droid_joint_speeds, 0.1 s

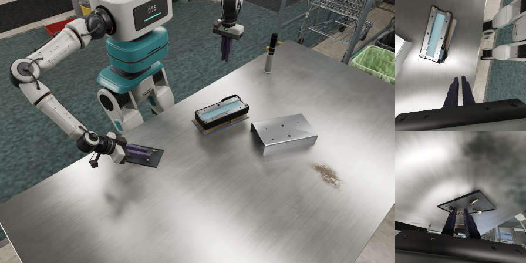R joints 22 85 -64 93 -27 41 -109, 380 -352 780, 32 69 -65, -91 42 0, 21. L joints 73 46 -61 117 86 -109 -19, 400 201 968, 0 0 -100, -100 -7 0, 10. Torso joints 361. Base. Camera 1042 -913 1745, -41 58 -70, 81 59 1

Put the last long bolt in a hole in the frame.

[0.00, 0.00, 0.00, 0.00, 0.00, 0.00, 0.00, 0.94, 0.00, 0.00, 0.00, 0.00, 0.00, 0.00, 0.00, 0.92, 0.000, 0.000, 0.000, 0.00]
